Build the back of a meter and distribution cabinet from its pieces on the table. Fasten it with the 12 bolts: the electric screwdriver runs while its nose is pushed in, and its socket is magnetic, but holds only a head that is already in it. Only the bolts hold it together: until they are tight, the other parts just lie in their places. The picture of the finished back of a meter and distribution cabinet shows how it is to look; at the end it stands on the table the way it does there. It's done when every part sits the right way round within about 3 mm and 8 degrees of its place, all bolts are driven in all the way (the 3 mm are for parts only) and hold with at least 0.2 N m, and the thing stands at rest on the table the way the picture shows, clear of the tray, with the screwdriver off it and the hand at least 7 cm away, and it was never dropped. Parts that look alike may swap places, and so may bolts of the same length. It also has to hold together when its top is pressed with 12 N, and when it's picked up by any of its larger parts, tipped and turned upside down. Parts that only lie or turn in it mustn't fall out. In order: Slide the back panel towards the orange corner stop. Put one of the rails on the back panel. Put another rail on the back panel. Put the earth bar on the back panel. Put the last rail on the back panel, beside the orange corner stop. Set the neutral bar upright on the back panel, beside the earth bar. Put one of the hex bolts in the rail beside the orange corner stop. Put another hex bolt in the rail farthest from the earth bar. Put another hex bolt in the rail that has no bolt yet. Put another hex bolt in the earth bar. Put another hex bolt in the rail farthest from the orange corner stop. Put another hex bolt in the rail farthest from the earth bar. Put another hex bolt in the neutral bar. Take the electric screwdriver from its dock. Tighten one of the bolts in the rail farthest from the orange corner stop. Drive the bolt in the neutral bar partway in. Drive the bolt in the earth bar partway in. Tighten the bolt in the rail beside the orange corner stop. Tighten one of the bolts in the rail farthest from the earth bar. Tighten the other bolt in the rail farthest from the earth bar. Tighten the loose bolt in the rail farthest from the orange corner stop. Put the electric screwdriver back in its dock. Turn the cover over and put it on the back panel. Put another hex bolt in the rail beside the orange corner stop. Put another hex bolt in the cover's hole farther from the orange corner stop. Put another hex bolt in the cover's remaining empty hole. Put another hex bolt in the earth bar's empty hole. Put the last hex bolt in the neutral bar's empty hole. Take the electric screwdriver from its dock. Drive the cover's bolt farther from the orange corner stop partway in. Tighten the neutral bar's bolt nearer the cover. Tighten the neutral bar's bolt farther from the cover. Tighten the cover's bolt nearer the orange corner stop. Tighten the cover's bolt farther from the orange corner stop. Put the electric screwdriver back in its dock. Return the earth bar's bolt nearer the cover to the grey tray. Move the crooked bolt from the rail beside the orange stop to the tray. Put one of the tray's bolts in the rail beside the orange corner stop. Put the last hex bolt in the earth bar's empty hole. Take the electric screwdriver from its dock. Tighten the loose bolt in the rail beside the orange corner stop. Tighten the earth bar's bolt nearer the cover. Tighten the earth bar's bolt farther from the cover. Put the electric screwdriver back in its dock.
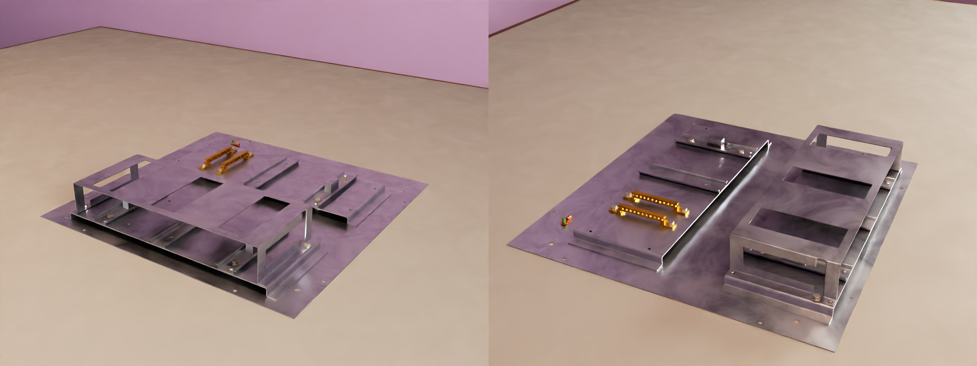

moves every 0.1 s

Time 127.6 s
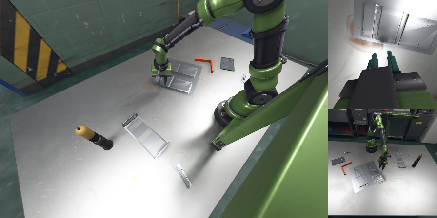C559 R496617365499599515600500507030e550513330

R502495447498474499500
R503496447498474499500
R506497447497474499500
R507498447498474499500
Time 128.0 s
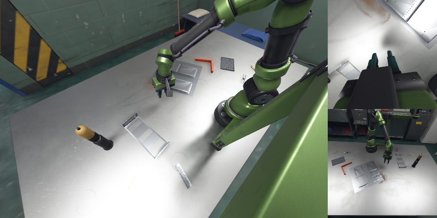C559 R498616341495599511589500546030e558508324

R507499448498474499500
R507499448498474498500
R506500447498474498500
R507500447498474499500
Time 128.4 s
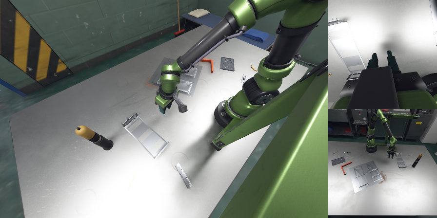C559 R501616317493600506563499578030e562506319

R509500447498474499500
R510501447499473498500
R511503447499473498500
R511505446499474498500e490504495
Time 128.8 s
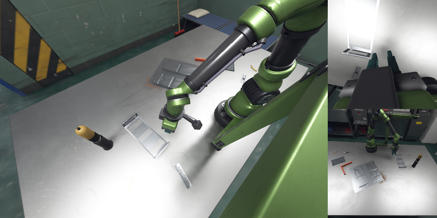C559 R506616294494600502526499596030e563506315

R511505446499474498500
R512505447499474498500e482508495
R513507446500473498500e477511495
R512509449500474498500e473515494
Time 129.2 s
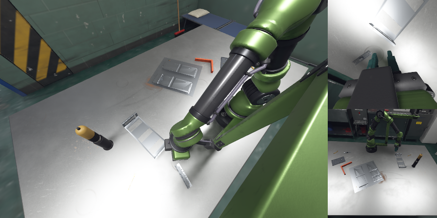C559 R511619270497600501485499599030e555510313

R513510451500474498500e470518493
R512511456500476498500e470521493
R510510463500481498500e472521493
R507510473500486499500e478519494
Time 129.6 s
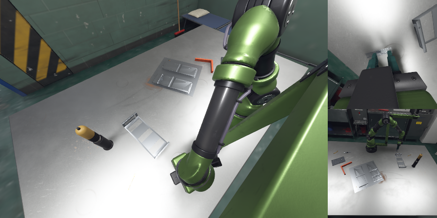C559 R516624252500600501454499589030e542519309

R503511486499492500500
R501510494499497500500e491509499
hold
hold
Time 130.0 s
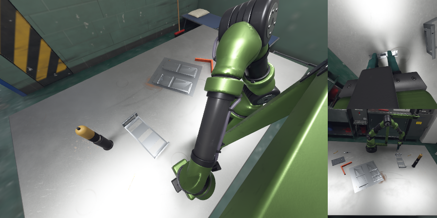C559 R517627249500600500450500586030e537523308

R500500501
hold
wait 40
R501504500
R503509501e494506501
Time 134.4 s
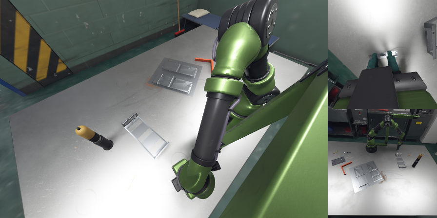C559 R517628249500600500450500586030e537523308

R503510501
R501508500e493507502
R501505500
hold
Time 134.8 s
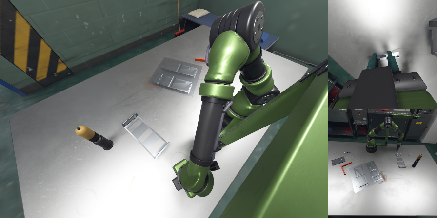C559 R518631249500600500450500586030e534526309

hold
R500500500
hold
hold
hold
hold
hold
R500500500500500500470
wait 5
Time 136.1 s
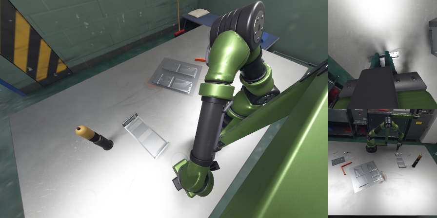C559 R518631250500600500450500586017e534526309

hold
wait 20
R500497500
R499492501
R497488506500505500500
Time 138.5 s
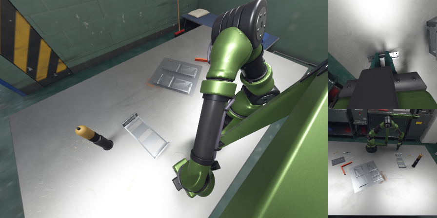C559 R518629250500600500451500587017e535525309

R495486513500513500500
R492487522500520500500
R488489530500526500500
R488491536500531499500
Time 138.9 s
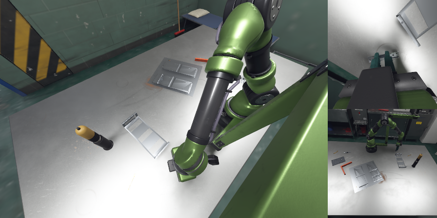C559 R513624261500600500483500598017e540519315

R489491539500534499500
R490491541501535500500
R491492540501534500500e518488516
R492494540500534500500
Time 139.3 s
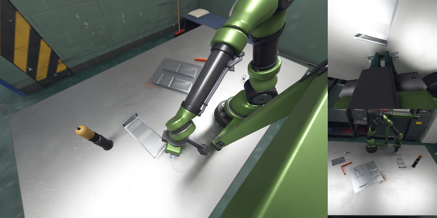C559 R509620279500600500535500594017e548513323

R494495540500535500500
R494495539501535500500
R495495539501534500500
R498496540500534500500
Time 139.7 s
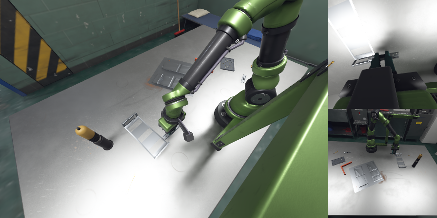C559 R507618297500600500579500562017e556509327

R501497542500534500500
R502498542500534500500
R503498541500534500500
R504498539501534500500
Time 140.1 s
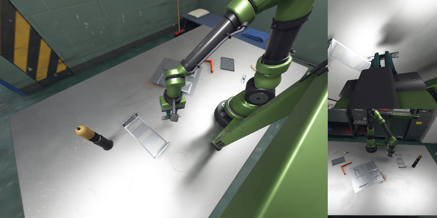C559 R508617315500600500599500513017e563506329

R506499538501534499500
R507500538500535500500
R509500539500535500500
R511500538500534500500
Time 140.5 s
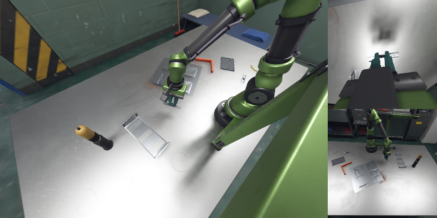C559 R512617332500600500592500460017e567505330

R512500536501534500500
R512501536501534500500
R514503536500534500500
R516504535500534500500
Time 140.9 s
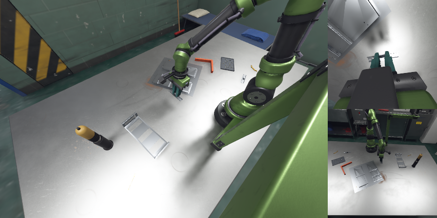C559 R518618348500600500559500419017e570505332

R518504534500535499500
R518505533500535499500
R518506532501534500500
R517507530501533500500e502502511
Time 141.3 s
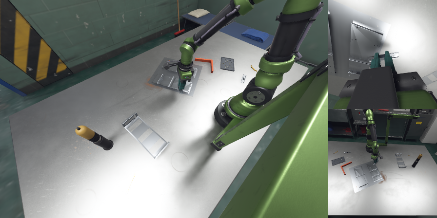C559 R526620363500600500509500400017e571505335

R517507528500533500500
R516507525500530500500
R514508520500524500500
R510509514501516500500
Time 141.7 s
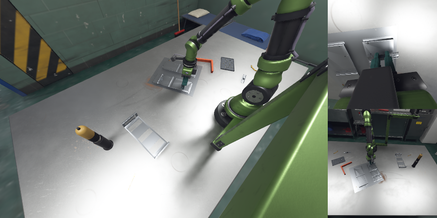C559 R532624373500600500468499405017e570506340

R505510507501508500500
R502509503500503499500
hold
hold
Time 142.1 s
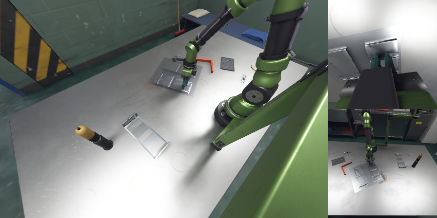C559 R533626374501600500463500407017e568508342

hold
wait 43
R500501500
R499503500
R499505500
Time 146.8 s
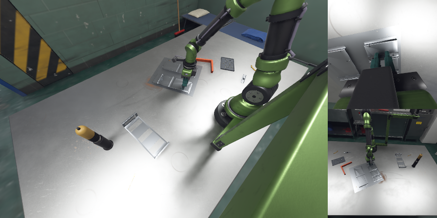C559 R533627374501600500463500407017e568508342

R499506501
R500505500
R500503500
R500501500
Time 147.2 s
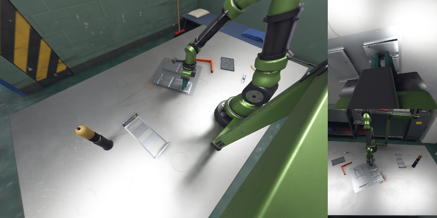C559 R533629374501600500463500407017e567509344

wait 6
R500500500
hold
hold
hold
hold
hold
R500500500500500500515
R500500500500500500510
hold
hold
hold
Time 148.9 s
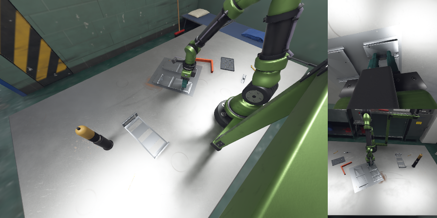C559 R533629374501600500463500407027e567509344

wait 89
R499496499
R498490498
R493486490500496501500
R487485479500492500500
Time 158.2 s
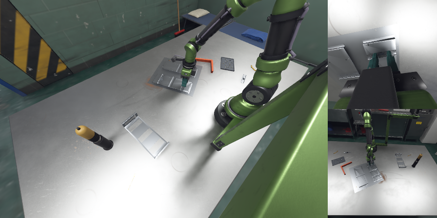C559 R531625372500600500465500406027e569507341

R481486467500488500500
R475489459500485500493
R473491456500484500500
R473491455499483500500
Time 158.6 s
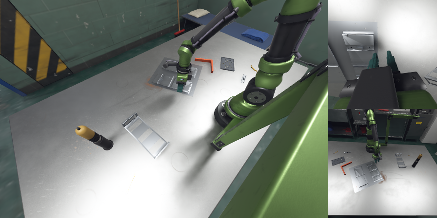C559 R523620358500600500483500401027e569505333

R473492455499483500500
R474494454500483500500
R475496454500484500500
R475497454499484500500
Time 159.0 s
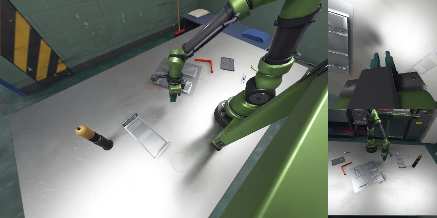C559 R510617335501600500512500401020e565506329

R475498453499483500500
R475499452500483501500e481507496
R475499453500484501500
R475499453499484500500
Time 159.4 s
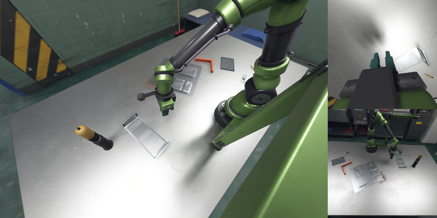C559 R498616314500600500537500407020e557509326

R476500452499484500500
R477501452500484501500
R477503453500483501500
R476506454500484500500
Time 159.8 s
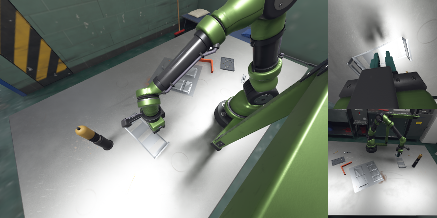C559 R488617293500600500559500419020e545515320

R476506454500484500500
R477506453499484500500
R478507452499484501500
R479509452500484501500e476530479
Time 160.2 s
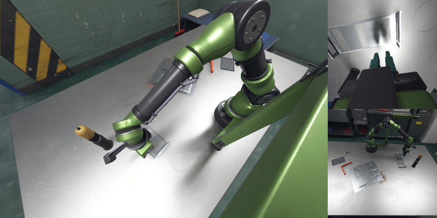C559 R477620272500600500577500436020e534526311

R480511452500484500500e473537482
R480513452499484500500e474542481
R482512457499486501500e479542480
R484511464500488501500e485539479
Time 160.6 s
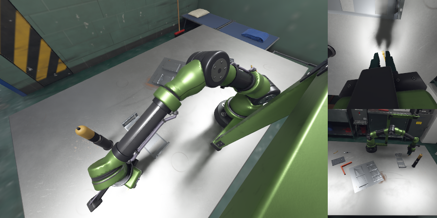C559 R469625251501600500590499456020e523544301

R488510477500492501500
R494510489e495517494
R498507497499499501500
hold
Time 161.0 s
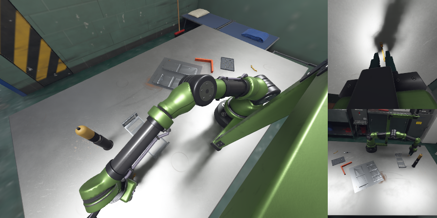C559 R466629244500600500593500463020e520553297

R500500500500500500500
hold
hold
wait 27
R500502500
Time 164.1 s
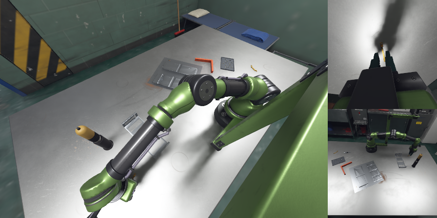C559 R466629244500600500593500463020e520553297

R501506499
R502509499e497506503
R502510499
R500507500
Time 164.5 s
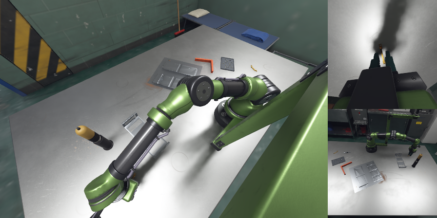C559 R467632244500600500593500463020e519555298

hold
hold
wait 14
R500500500500499500480
hold
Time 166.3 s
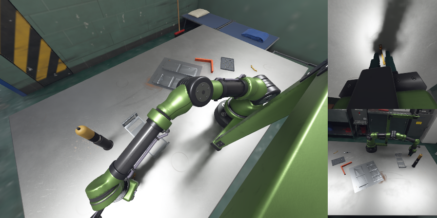C559 R466633244500600500593500464020e519555298

hold
hold
hold
hold
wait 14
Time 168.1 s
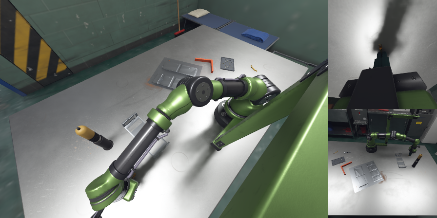C559 R466633244500600500593500464003e519555298

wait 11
R500497500
R501491501e499498505
R503486508500496500500
R505483518500491500500e500485524
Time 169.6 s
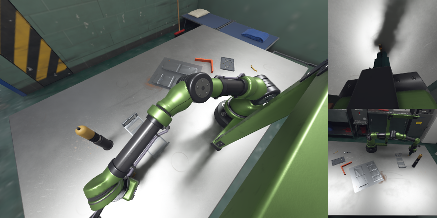C559 R467629245500600500594500467003e519553300

R508481529500486500500
R511481539500481500500
R512483545500477499500
R512485548500476499500
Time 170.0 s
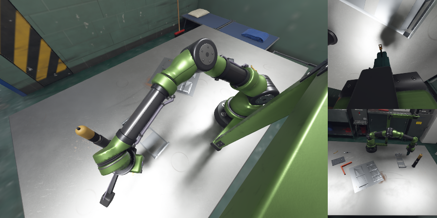C559 R471621262499600500600501494003e522542317

R512486548500476499500
R513486549501475499500
R514488549501474499500
R514491549500474499500
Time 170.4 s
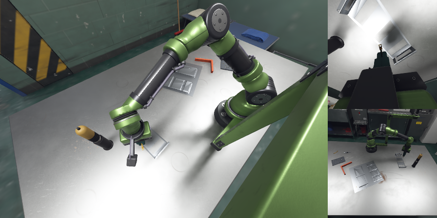C559 R477615283500600500595500532003e530532334

R514493550500475500500
R514495552500475500500e525489535
R515496553501475499500
R516496552501474499500
